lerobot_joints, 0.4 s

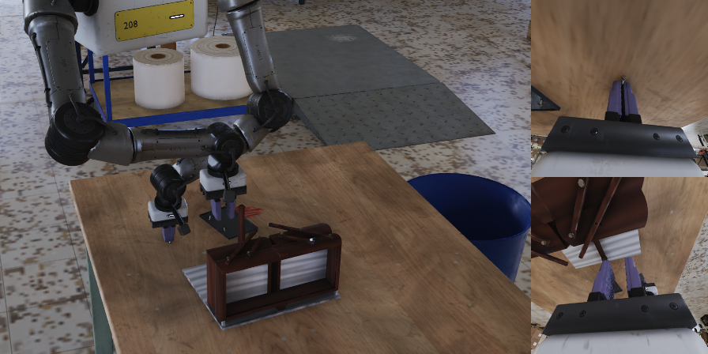R joints 56 19 -94 98 56 -80 -82, 406 -16 229, 0 0 -100, -26 -97 0, 20. L joints 22 11 -105 84 30 -71 -103, 116 -3 15, -17 6 -98, -29 -96 -1, 2. Torso joints 583. Base. Camera 1778 -906 1174, -71 52 -46, 58 81 2
{"right_j1.pos": 56.0, "right_j2.pos": 19.2, "right_j3.pos": -94.3, "right_j4.pos": 97.7, "right_j5.pos": 55.8, "right_j6.pos": -80.1, "right_j7.pos": -82.1, "right_grip.pos": 21, "left_j1.pos": 22.0, "left_j2.pos": 11.4, "left_j3.pos": -104.7, "left_j4.pos": 84.1, "left_j5.pos": 30.2, "left_j6.pos": -70.6, "left_j7.pos": -102.6, "left_grip.pos": 2, "t1.pos": 582.8, "forward.pos": 0.0, "left.pos": 0.0, "turn_left.pos": 0.0}

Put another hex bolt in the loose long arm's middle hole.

{"right_j1.pos": 53.8, "right_j2.pos": 18.5, "right_j3.pos": -95.8, "right_j4.pos": 98.6, "right_j5.pos": 53.0, "right_j6.pos": -79.6, "right_j7.pos": -79.6, "right_grip.pos": 21, "left_j1.pos": 23.7, "left_j2.pos": 13.6, "left_j3.pos": -105.4, "left_j4.pos": 92.8, "left_j5.pos": 23.3, "left_j6.pos": -75.9, "left_j7.pos": -96.7, "left_grip.pos": 4, "t1.pos": 582.7, "forward.pos": 0.1, "left.pos": 0.2, "turn_left.pos": 0.0}
